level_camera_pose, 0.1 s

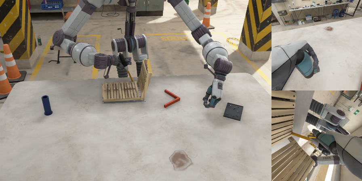R -4 791 1569, 99 8 8, -9 26 96, 0, tips 84 118 98, 32 60 102, 7 50 88. L 413 918 1258, -42 91 3, -12 -9 99, 0, tips 25 -50 133, 28 -66 135, 9 -54 84. Base. Camera 966, 0 54 84, 100 0 0
R499698642599508508491526596000t500500500i500500500m500500500 L603729565458591503488491599000t500500500i500500500m500500500 B500500500

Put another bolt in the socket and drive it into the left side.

R498696643600505508491527596000t499500500i500498495m500502495 L591729565447585509496487599000t501497499i500502499
